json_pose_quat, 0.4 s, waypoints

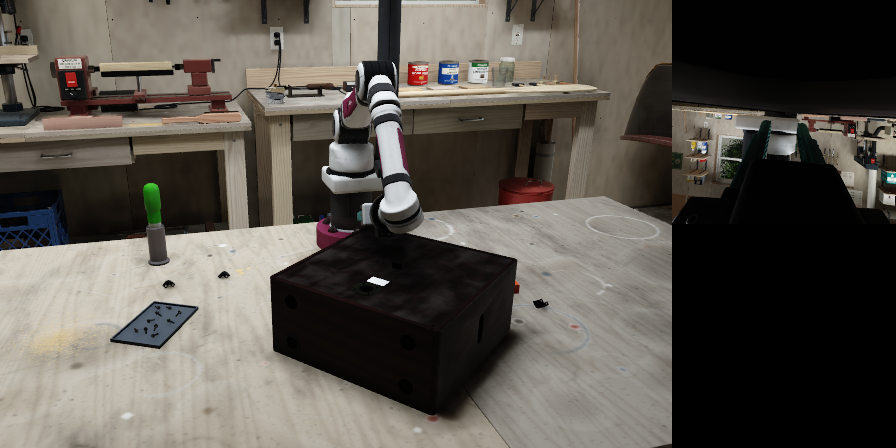R 262 -34 160, -93 10 -36, -11 -99 1, 31. Camera 1333 -389 553, -91 24 -34, 26 97 0
{"arm": {"position": [0.262, -0.034, 0.160], "rotation": [0.027, -0.822, 0.051, 0.566], "gripper": 0.031}}

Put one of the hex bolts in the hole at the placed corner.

{"arm": {"position": [0.268, -0.053, 0.194], "rotation": [0.028, -0.821, 0.051, 0.568], "gripper": 0.034}}
